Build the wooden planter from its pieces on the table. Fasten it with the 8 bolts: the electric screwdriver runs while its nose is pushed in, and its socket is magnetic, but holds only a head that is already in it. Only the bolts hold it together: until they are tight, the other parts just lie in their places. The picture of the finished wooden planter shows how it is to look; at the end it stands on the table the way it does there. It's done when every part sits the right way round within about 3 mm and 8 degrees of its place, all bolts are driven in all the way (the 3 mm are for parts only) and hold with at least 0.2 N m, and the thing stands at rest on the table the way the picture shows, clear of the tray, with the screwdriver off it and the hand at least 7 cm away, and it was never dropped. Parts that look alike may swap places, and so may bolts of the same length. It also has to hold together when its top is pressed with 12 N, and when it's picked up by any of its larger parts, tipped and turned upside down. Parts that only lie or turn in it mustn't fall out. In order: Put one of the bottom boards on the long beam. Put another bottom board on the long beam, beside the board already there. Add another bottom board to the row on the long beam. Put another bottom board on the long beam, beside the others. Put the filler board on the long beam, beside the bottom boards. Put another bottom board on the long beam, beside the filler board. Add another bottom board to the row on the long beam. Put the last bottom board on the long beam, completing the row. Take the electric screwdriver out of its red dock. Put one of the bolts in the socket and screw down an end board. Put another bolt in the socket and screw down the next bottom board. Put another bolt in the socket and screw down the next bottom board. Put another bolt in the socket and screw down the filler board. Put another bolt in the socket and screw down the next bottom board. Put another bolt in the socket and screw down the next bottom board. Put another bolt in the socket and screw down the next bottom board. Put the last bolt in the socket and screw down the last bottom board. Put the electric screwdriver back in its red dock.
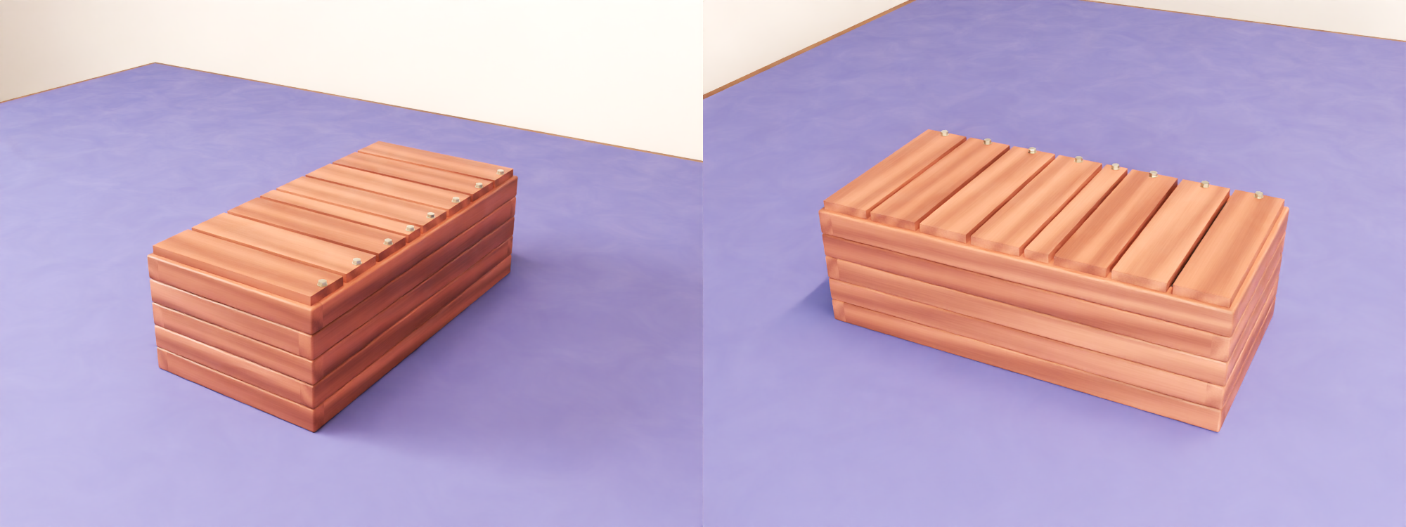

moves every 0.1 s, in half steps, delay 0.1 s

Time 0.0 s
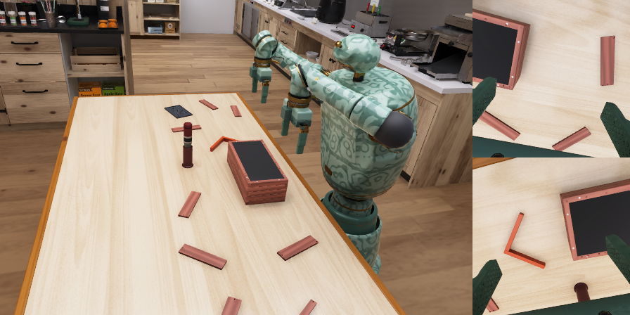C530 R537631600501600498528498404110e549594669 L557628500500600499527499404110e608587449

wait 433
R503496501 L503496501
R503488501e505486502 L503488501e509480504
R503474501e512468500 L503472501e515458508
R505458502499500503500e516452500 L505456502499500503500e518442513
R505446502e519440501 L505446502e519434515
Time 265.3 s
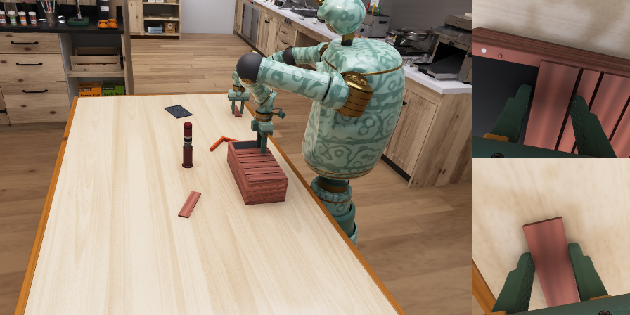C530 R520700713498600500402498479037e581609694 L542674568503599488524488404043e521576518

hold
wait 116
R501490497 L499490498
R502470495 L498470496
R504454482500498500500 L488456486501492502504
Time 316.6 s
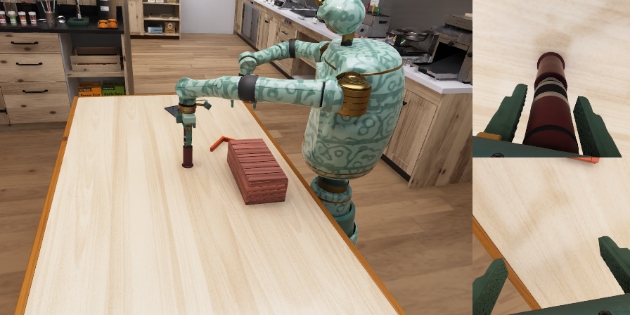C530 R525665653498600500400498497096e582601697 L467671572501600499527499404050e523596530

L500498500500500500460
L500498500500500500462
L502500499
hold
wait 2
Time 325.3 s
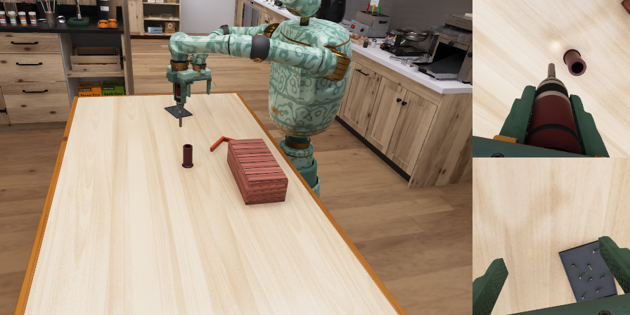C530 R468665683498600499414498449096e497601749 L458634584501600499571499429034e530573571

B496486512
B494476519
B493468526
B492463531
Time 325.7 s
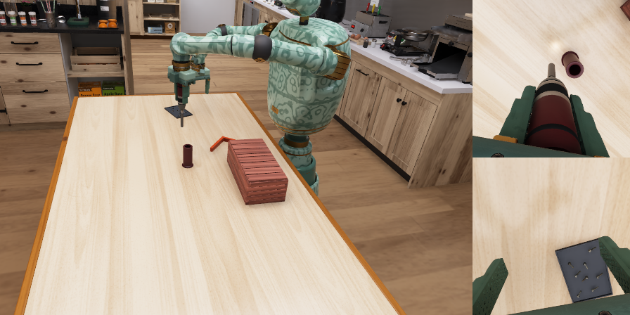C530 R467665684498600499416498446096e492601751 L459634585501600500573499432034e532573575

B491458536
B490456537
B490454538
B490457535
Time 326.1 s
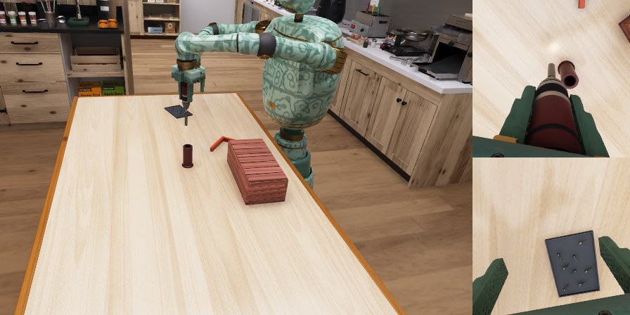C530 R461665688498600499422498437096e479601758 L463634589501600500580499440034e536573586

B491461532
B493466528
B494474522
B496483514
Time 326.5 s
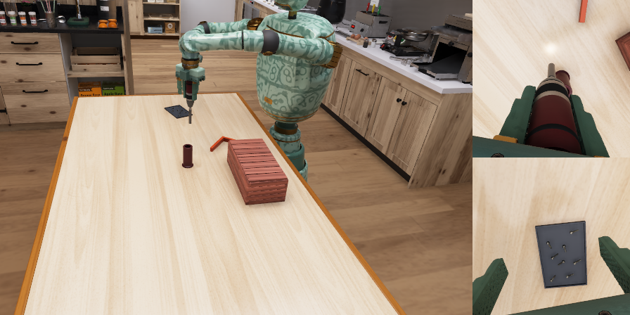C530 R454665692498600499428498430096e466601763 L467634594501600500585499448034e539573598

B498492507
hold
hold
hold
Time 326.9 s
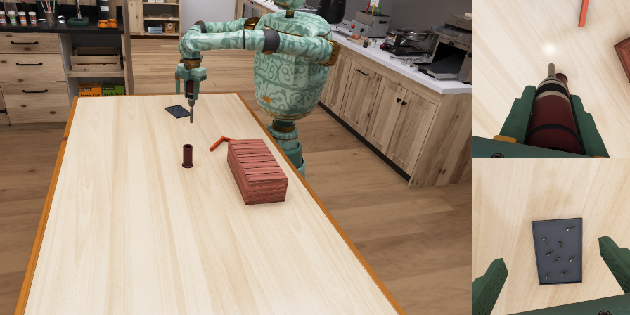C530 R453665693498600499430498428096e463601764 L468634595501600500587499450034e540573601

hold
hold
hold
hold
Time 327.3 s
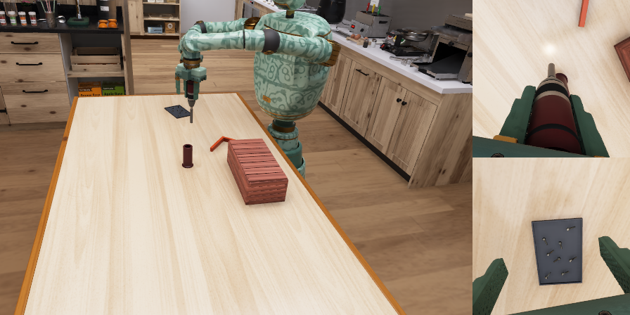C530 R453665693498600499430498428096e463601764 L468634595501600500586499450034e540573601

hold
hold
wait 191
R501502502500500500485
R498516508500498500500
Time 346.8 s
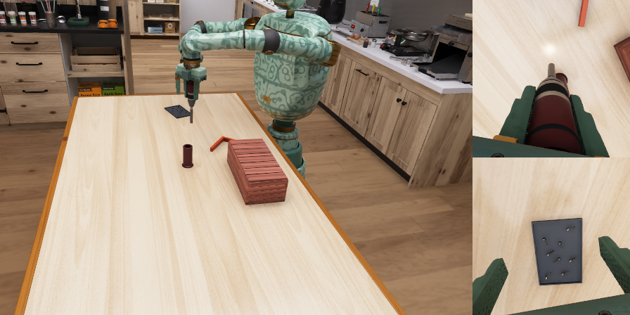C530 R453665693498600499430498428095e463601764 L468634595501600500586499450034e540573601

R492534518500494500460
R488552527500488500500
R485566535500484500460
R483574539498480501467
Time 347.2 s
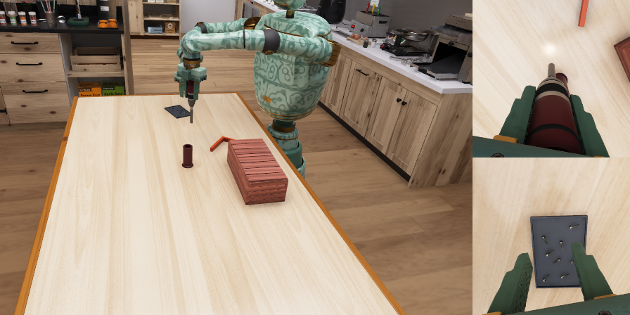C530 R451674697499600499435498424027e464603766 L468634595501600500586499450034e540573601

R483576539498480501500
R488572532500486500500
R494562522501490502500
R497548511
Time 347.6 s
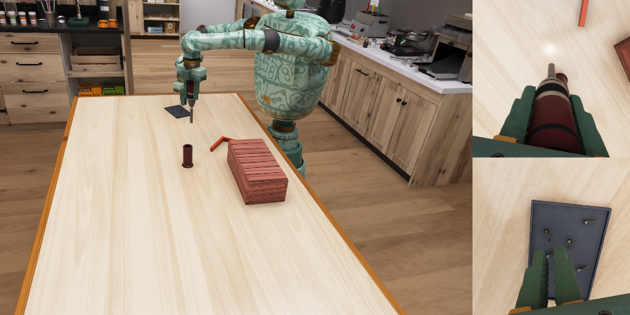C530 R447692705499600499445498416008e467608768 L468634595501600500586499450034e540573601

R498534505
R499518503
hold
hold
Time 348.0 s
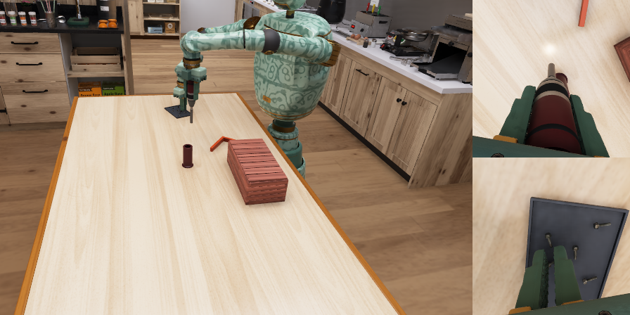C530 R447696706498600499446498416008e467610768 L468634595501600500586499450034e540573601

hold
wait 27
R504506498
R508514493497500499500
R508516493
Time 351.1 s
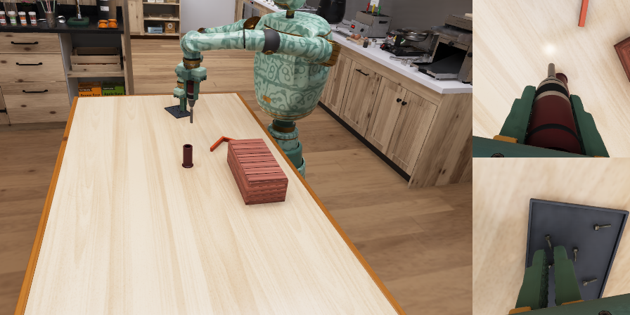C530 R447697705498600499446498416008e467610767 L468634595501600500586499450034e540573601

R504514498
R501508502
R501504502
R501502502
hold
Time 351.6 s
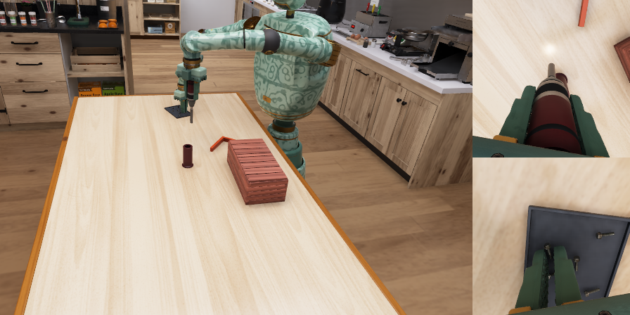C530 R448700705499600498446497416008e467612767 L468634595501600500586499450034e540573601

hold
hold
R501500502
R501498502
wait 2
R501498502500500500497
hold
R500498500
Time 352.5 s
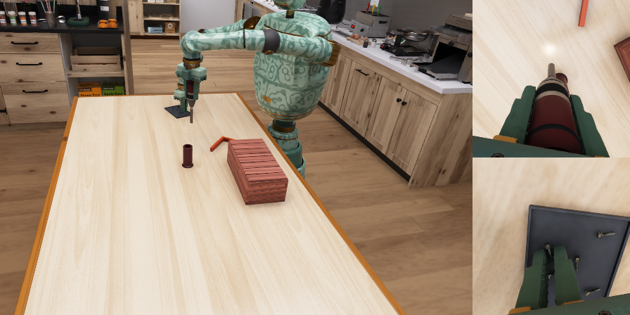C530 R448700705499600498446497416006e467612767 L468634595501600500586499450034e540573601

R502498499
hold
hold
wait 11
R502488499
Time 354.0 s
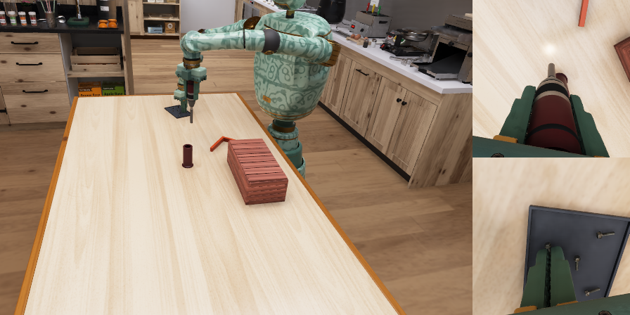C530 R448700705499600498446497416002e467612767 L468634595501600500586499450034e540573601

R503468494
R513456474496502497500
R528458444486504492500
R543468415473508480500
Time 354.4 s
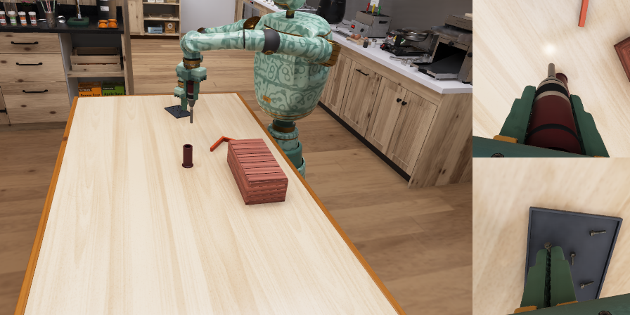C530 R449694702499600497445497416002e466610767 L468634595501600500586499450034e540573601

R552476399459514470500
R556480390449516462500
R556480390446518459500
R555478388447518456500
